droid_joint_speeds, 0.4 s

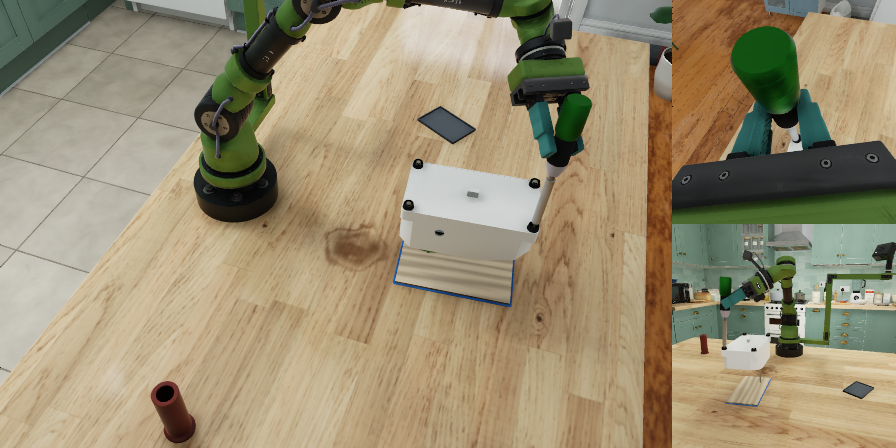R joints -4 31 12 66 -93 89 -120, 575 -70 350, 41 -76 -50, -87 -50 5, 30. Camera 497 -789 904, -22 63 -74, 94 34 0

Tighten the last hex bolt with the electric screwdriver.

[0.01, 0.00, 0.00, 0.02, 0.00, -0.02, 0.02, 1.00]
